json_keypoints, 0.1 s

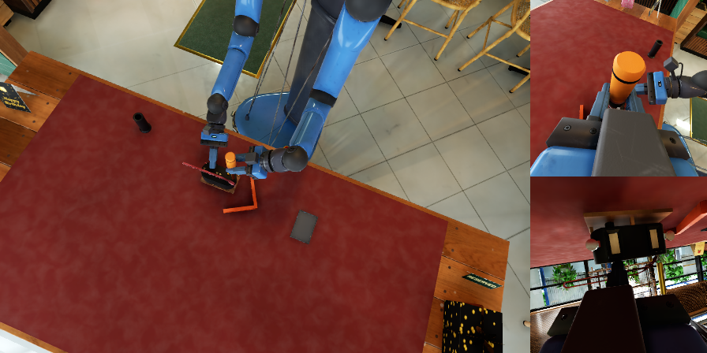R 572 167 90, 60 63 -49, -73 68 -1, 0. L 541 255 232, 61 -59 -53, -69 -72 0, 32. Base. Camera 715 544 1154, -24 -20 -95, -78 62 7
{"right": {"points": [500.0, 90.4, 148.6, 579.2, 159.7, 90.2, 564.6, 173.4, 90.0]}, "left": {"points": [467.6, 325.7, 295.7, 523.0, 236.3, 232.2, 558.8, 273.5, 232.2]}, "base": [0.0, 0.0, 0.000]}

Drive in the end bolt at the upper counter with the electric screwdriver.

{"right": {"points": [500.0, 90.2, 143.4, 578.6, 158.8, 83.1, 563.8, 172.7, 83.0]}, "left": {"points": [469.1, 325.1, 291.4, 535.4, 247.2, 227.9, 549.3, 261.6, 227.9]}, "base": [0.0, 0.1, 0.000]}
